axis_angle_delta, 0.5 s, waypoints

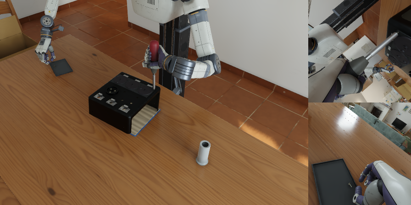R 537 -374 786, -2 18 -98, 93 37 4, 3, tips 18 34 107, 18 60 108, 7 44 74, -10 41 66, -21 39 59. L 444 258 1035, 50 -86 -8, 86 48 17, 0, tips 36 -65 101, 20 -35 73, 5 -33 72, -9 -28 68, -21 -28 66. Base. Camera 1078 919 1611, -55 -50 -66, -67 74 0

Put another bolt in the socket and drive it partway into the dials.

right position: 0.0 0.0 0.0; gripper: 0.3; thumb: 0.0 0.0 0.0; index: 0.0 0.0 0.0; middle: 0.0 0.0 0.0; ring: 0.0 0.0 0.0; little: 0.0 0.0 0.0
left position: 0.3 0.4 -0.1; rotation: -0.52 0.78 0.35 0.3; thumb: -0.3 -0.7 -0.5; index: 0.2 -0.7 -2.1; middle: 0.0 -1.2 -1.6; ring: -0.1 -1.7 -1.3; little: -0.1 -1.2 -2.2
base: 0.0 0.0 0.0
